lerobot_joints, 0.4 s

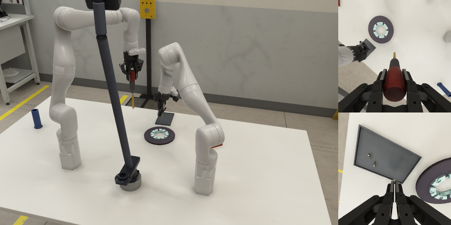R joints 42 55 27 70 -36 62 -69, 570 16 67, -5 16 -98, -88 -48 -3, 2. L joints 19 14 -14 82 4 84 98, 420 129 354, 1 1 -100, -76 65 0, 34. Camera -1001 -411 991, 85 20 -49, 24 -97 2
{"right_j1.pos": 42.0, "right_j2.pos": 54.9, "right_j3.pos": 26.7, "right_j4.pos": 69.7, "right_j5.pos": -36.0, "right_j6.pos": 62.2, "right_j7.pos": -69.3, "right_grip.pos": 2, "left_j1.pos": 19.1, "left_j2.pos": 14.4, "left_j3.pos": -13.6, "left_j4.pos": 81.7, "left_j5.pos": 3.8, "left_j6.pos": 84.2, "left_j7.pos": 97.6, "left_grip.pos": 40}

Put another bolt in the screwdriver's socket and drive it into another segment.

{"right_j1.pos": 34.3, "right_j2.pos": 51.1, "right_j3.pos": 18.8, "right_j4.pos": 73.7, "right_j5.pos": -36.7, "right_j6.pos": 61.1, "right_j7.pos": -47.0, "right_grip.pos": 0, "left_j1.pos": 19.2, "left_j2.pos": 14.4, "left_j3.pos": -13.6, "left_j4.pos": 81.6, "left_j5.pos": 3.9, "left_j6.pos": 84.4, "left_j7.pos": 97.5, "left_grip.pos": 28}
